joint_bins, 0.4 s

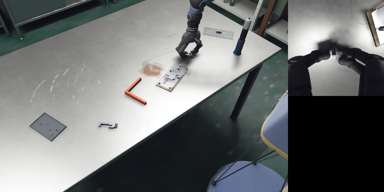R joints 105 29 -127 103 -59 6 91, 756 -165 5, 0 0 -100, 35 94 0, 25, tips 0 -27 158, 15 25 160, -15 17 156. Torso joints 624. Base. Camera 95 848 997, 47 -45 -76, -70 -72 0

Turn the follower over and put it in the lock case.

128 128 128 128 128 128 128 13 128 131 128 128 125 128 128 126 128 128 128 128 128
